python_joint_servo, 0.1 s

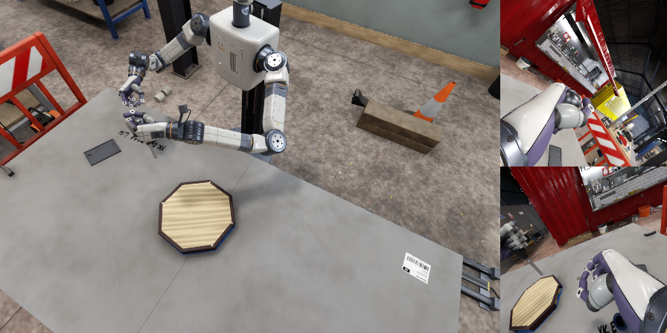R joints 34 38 -22 121 48 -58 78, 577 -105 271, 23 84 -49, 97 -22 8, 0, tips 18 39 106, 19 51 108, 7 45 62, -11 43 56, -22 42 51. L joints 60 35 -44 91 90 -20 61, 675 50 409, 8 -100 6, -99 -8 -15, 0, tips 36 -63 102, 20 -35 71, 5 -34 71, -8 -29 67, -21 -28 66. Torso joints 631. Base. Camera 889 725 1048, -44 -32 -84, -65 76 5
right.servo_j([0.596, 0.669, -0.392, 2.109, 0.830, -1.021, 1.367])
right.gripper.move(0.000)
right.move_thumb(0.018, 0.039, 0.106)
right.move_index(0.019, 0.051, 0.108)
right.move_middle(0.007, 0.045, 0.062)
right.move_ring(-0.011, 0.043, 0.056)
right.move_little(-0.022, 0.042, 0.051)
left.servo_j([1.042, 0.615, -0.769, 1.595, 1.569, -0.341, 1.072])
left.gripper.move(0.000)
left.move_thumb(0.036, -0.063, 0.102)
left.move_index(0.020, -0.035, 0.071)
left.move_middle(0.005, -0.034, 0.071)
left.move_ring(-0.008, -0.029, 0.067)
left.move_little(-0.021, -0.028, 0.066)
torso.move(0.631)
base.move(0.000, 0.000, 0.000)

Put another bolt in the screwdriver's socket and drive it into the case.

right.servo_j([0.594, 0.669, -0.391, 2.111, 0.829, -1.020, 1.368])
right.move_thumb(0.018, 0.042, 0.105)
right.move_index(0.020, 0.048, 0.105)
right.move_middle(0.007, 0.045, 0.063)
right.move_ring(-0.011, 0.044, 0.055)
right.move_little(-0.021, 0.041, 0.052)
left.servo_j([1.047, 0.619, -0.773, 1.598, 1.559, -0.346, 1.084])
left.move_thumb(0.034, -0.066, 0.101)
left.move_index(0.022, -0.043, 0.056)
left.move_middle(0.005, -0.045, 0.055)
left.move_ring(-0.010, -0.042, 0.056)
left.move_little(-0.022, -0.040, 0.045)
